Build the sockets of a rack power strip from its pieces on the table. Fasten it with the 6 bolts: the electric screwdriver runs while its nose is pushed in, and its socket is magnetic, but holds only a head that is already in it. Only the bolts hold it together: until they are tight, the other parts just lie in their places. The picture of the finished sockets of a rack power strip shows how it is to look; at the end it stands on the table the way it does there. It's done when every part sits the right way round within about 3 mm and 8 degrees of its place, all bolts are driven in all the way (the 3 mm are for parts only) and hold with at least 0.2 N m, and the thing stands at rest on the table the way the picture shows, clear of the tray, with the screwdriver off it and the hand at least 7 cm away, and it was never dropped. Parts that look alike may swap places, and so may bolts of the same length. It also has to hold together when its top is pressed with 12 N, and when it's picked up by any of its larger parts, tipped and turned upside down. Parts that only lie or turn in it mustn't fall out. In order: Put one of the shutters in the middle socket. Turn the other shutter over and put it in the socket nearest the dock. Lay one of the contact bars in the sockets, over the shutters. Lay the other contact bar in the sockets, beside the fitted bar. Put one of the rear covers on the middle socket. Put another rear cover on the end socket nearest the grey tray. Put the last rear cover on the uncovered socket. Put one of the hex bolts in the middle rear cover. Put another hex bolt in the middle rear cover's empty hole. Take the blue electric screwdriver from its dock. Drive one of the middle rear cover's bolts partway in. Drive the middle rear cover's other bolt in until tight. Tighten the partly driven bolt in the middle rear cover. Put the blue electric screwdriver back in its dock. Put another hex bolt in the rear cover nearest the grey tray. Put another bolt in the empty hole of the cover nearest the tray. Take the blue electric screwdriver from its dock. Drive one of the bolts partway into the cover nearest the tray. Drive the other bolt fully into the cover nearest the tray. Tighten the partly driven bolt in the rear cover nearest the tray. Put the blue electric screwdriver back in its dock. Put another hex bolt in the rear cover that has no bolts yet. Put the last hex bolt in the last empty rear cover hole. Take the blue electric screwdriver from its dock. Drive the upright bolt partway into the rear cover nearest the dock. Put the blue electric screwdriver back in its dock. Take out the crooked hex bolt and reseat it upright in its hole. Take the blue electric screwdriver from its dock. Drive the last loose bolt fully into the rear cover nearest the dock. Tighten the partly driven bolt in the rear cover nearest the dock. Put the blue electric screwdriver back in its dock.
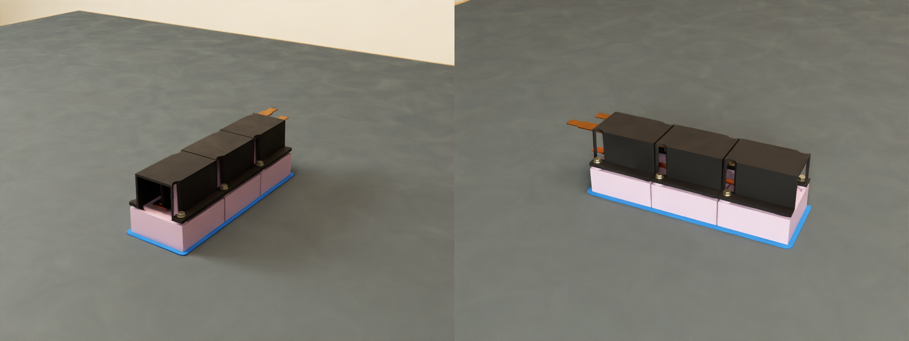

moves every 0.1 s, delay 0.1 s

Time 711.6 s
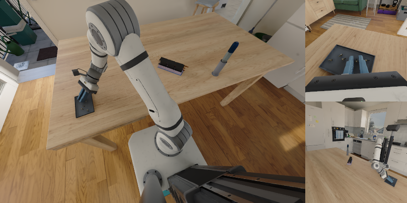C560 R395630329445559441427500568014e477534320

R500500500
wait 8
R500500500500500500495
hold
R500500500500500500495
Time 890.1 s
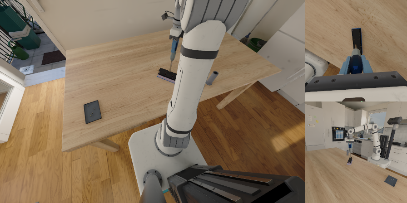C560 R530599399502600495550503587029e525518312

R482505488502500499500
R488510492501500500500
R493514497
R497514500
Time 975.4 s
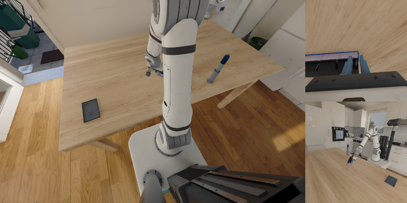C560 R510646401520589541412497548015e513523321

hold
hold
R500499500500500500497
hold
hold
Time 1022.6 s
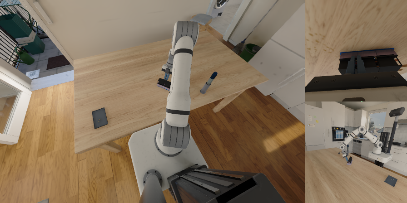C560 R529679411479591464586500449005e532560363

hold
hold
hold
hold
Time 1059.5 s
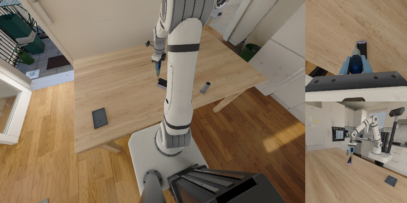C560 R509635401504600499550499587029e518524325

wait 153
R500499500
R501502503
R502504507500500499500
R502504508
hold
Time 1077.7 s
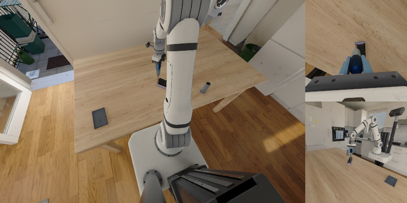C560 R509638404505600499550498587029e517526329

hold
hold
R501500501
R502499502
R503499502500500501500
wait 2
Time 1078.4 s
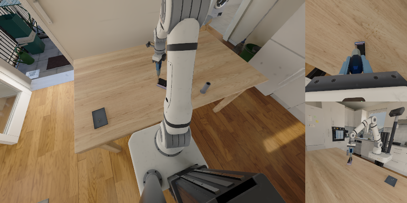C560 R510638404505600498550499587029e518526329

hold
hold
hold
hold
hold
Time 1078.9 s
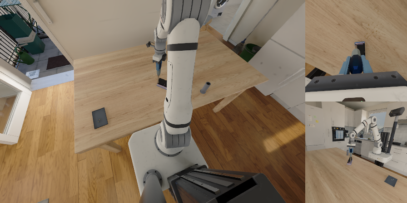C560 R510638404504600499550499587029e518526329

hold
hold
hold
hold
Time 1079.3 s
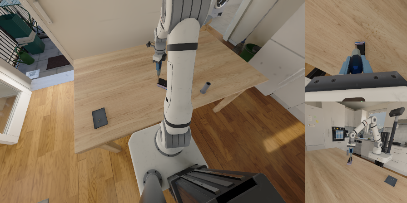C560 R510638404504600499550499587029e518526329

hold
hold
hold
R500500500
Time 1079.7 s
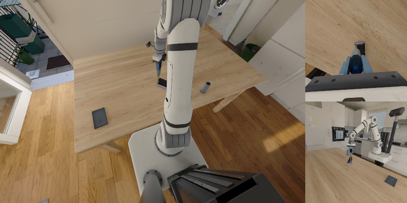C560 R510638404504600499550499587029e518526329

R500503500
R500506500e500507500
R500506500
R500504500
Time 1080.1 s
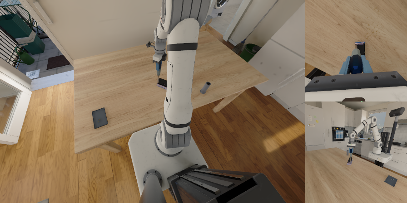C560 R510638405504600498550499587029e518527329

hold
hold
hold
hold
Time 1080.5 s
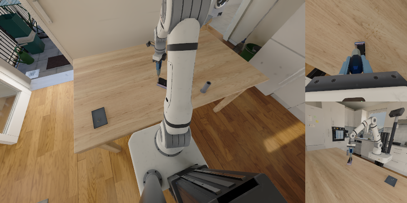C560 R510637405504600498550499587029e518526329

hold
hold
hold
hold
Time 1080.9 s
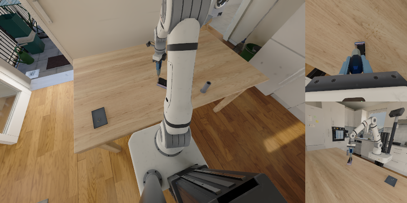C560 R510637405504600498550499587029e518526329

hold
hold
hold
hold
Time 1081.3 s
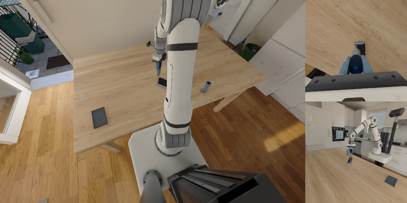C560 R510637405504600498550499587029e518526329

hold
hold
hold
hold
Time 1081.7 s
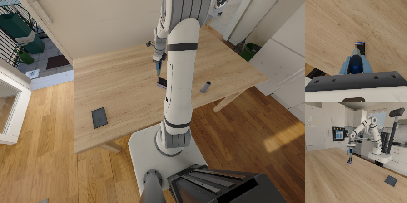C560 R510637405504600498550499587029e518526329

hold
hold
hold
hold
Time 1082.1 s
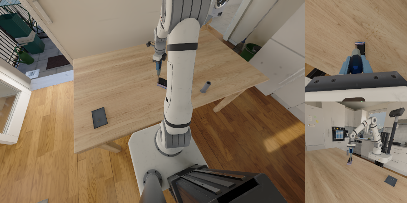C560 R510637405504600498550499587029e518526329

hold
hold
hold
hold
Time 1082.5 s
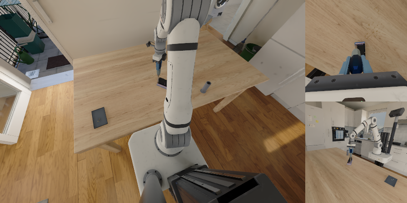C560 R510638405504600498550499587029e518526329

hold
hold
hold
hold
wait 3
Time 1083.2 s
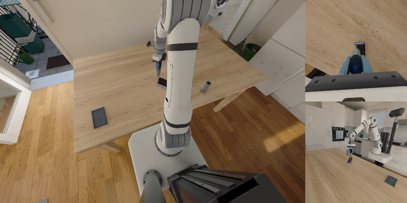C560 R510638405504600498550499587029e518526329

hold
R499502499501500499500
R496501497503500497500
R492501494504500494500
R489502492506500492500
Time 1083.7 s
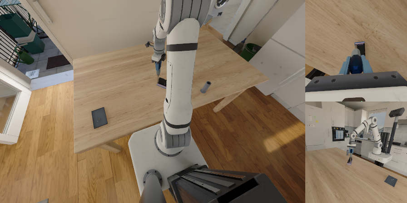C560 R509637404507600501550496586029e517526328

R487502490507500490500
R486503489508500489500
R485505489509500488500
R486505490508499489500
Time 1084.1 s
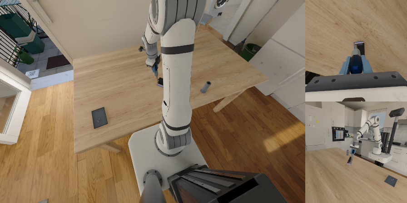C560 R503638399522597511549479585029e512523323

R487505490508499490500
R489504492507500491500
R491502494505500494500
R494499496503500496500
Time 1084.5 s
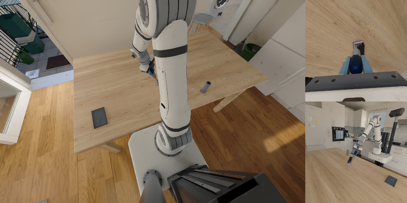C560 R497640395536591521544464582029e506523320

R497496496
hold
R499497499
hold
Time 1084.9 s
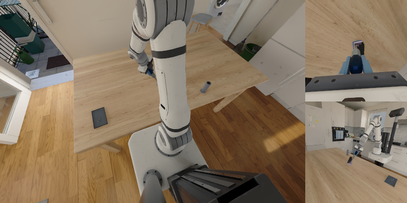C560 R496639394538590523543461581029e505523318

hold
hold
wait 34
R501498500
R502496500499500501500
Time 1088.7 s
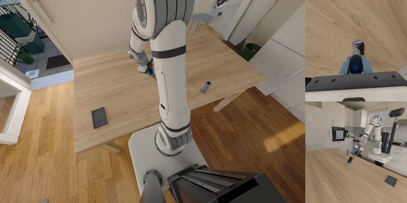C560 R496639394538590523543461581029e505523318

R504494501498500504500
R506491502497500506500
R509488503496500507500
R511485504495499508500
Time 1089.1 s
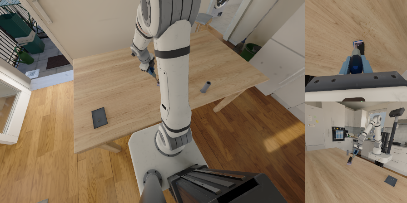C560 R498637395532593520545467583029e507522317

R513484505495499510500
R514484506495500511500
R515484507495500510500
R516485508495499508500
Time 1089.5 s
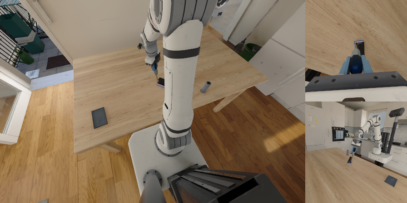C560 R503630397517598512549481585029e513520315

R519489510496500506500
R521494512496500505500
R523497514497500503500
R524498516497500502500
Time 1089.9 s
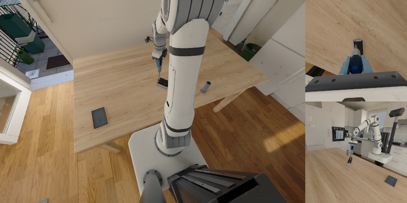C560 R512627402508599506549491586029e518521317

R525498516497500502500
R525500516497500502500
R522502514498500501500
R519504512498500501500
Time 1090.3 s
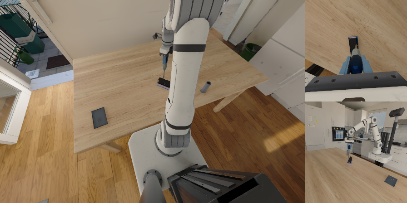C560 R522627408505600501550496587029e522524324

R512509508
R507514504499500500500
R502515500
R500513498
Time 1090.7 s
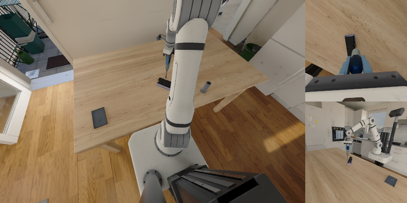C560 R527631411505600499550498587029e524527330

R500509498
R500504499
hold
R500499499
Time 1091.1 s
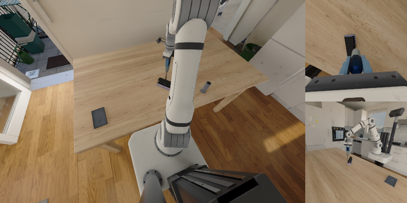C560 R527635411505600499550498587029e524528332

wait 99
R499499498
R497499495
R496499494
R497499495
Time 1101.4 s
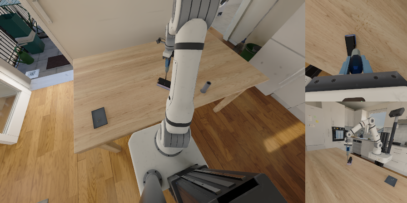C560 R526635410505600499550498587029e524528331

hold
hold
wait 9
R500500500
R500502500
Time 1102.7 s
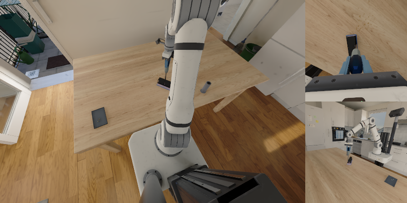C560 R526635409505600499550498587029e524527330

R500502500
R500501500
hold
hold
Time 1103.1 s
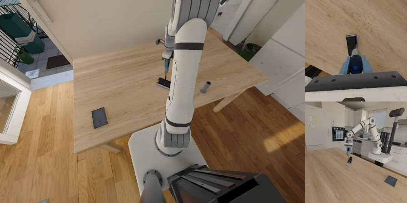C560 R525636409505600499550499587029e524527331

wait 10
R501500500
hold
hold
R500500500
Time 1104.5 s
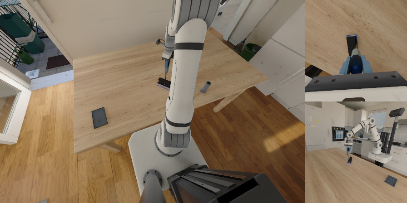C560 R526636409504600499550499587029e524528331

hold
hold
hold
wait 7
R500502500e500504499
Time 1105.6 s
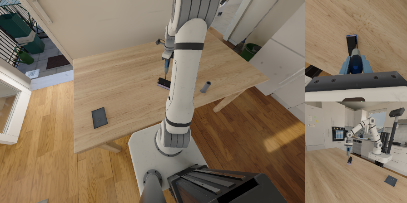C560 R525636409504600499550499587029e524528331

R500506500e500508499
R500509500
R501508500e500507500
hold
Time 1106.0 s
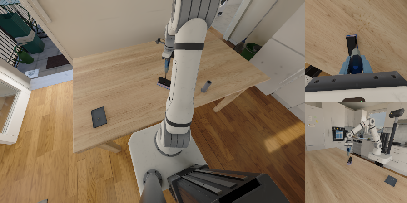C560 R525635409505600499550499587029e524527331

hold
hold
hold
hold
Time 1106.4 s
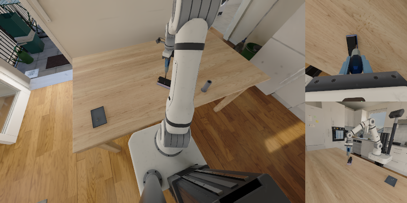C560 R526634409504600499550499587029e524527330

hold
hold
hold
hold
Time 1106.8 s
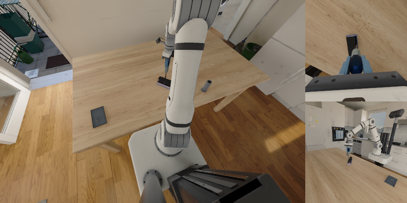C560 R526634409504600499550499587029e524527331

hold
hold
hold
hold
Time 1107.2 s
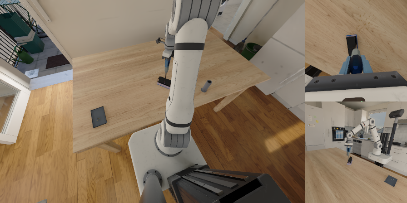C560 R526634409504600499550499587029e524527331

hold
hold
hold
hold
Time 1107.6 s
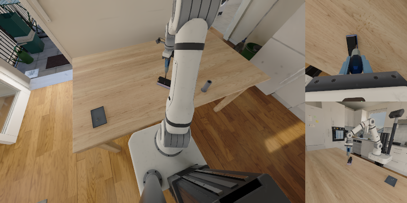C560 R526634409504600499550499587029e524527331

hold
hold
hold
hold
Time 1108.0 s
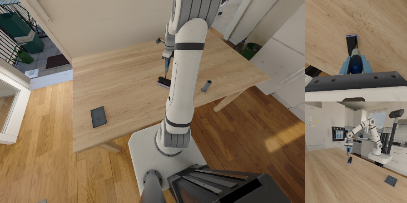C560 R526634409504600499550499587029e524527331

hold
hold
hold
hold
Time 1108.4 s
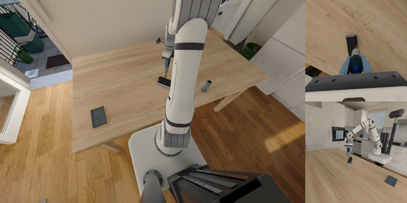C560 R526635409504600499550499587029e524527331

hold
hold
hold
hold
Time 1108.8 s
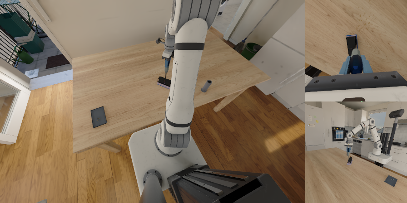C560 R526635409504600499550499587029e524527331

hold
hold
hold
hold
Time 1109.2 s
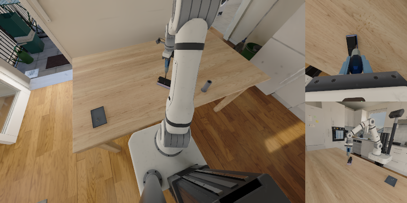C560 R526635409504600499550499587029e524527331

hold
hold
hold
hold
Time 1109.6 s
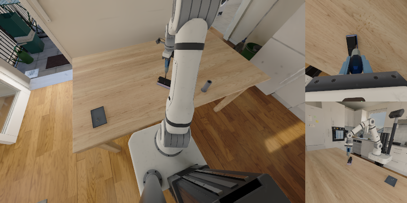C560 R526635409504600499550499587029e524527331

hold
hold
hold
hold
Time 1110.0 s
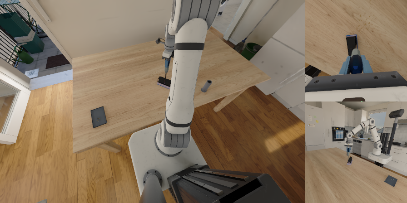C560 R526635409504600499549499587029e524527331

hold
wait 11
R500503500
R500502501500500500500
R502501502498500501500
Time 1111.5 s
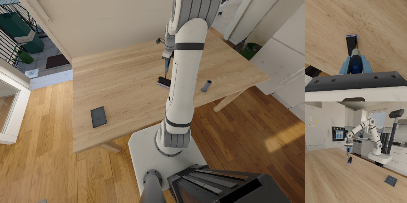C560 R526635409504600499550499587029e524527331

R503500506496500502500
R505501509493500504500
R507502513491500505500
R509503515489500506500
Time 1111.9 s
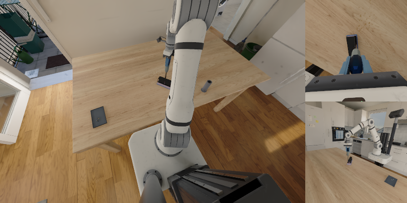C560 R527634411501600493549505587029e525530334

R509504517488500506500
R510504517487500507500
R509505516488500507500
R508504513489500506500
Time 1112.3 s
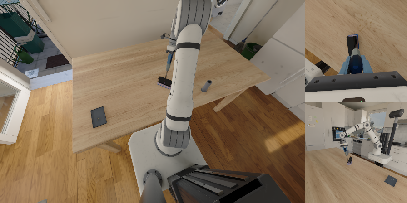C560 R531635418492596475548526584029e530541348

R506503511491500504500
R505500508494500503500
R503497505497500502500
R502496502
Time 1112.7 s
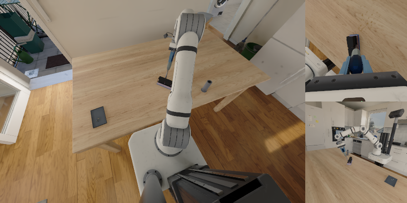C560 R534637423485591462546540579029e534553357

R500497501
hold
R500498500
hold
